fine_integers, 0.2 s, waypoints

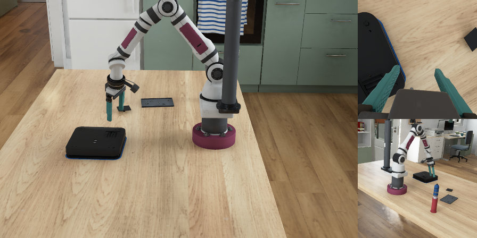R 392 -62 87, 9 -27 -96, -47 -86 20, 72. Camera 144 1802 893, 0 -91 -41, -100 0 1
39223,-6170,8664,28085,-6824,2202,7175

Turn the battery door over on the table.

38524,-11506,7958,25749,-9680,3903,7175
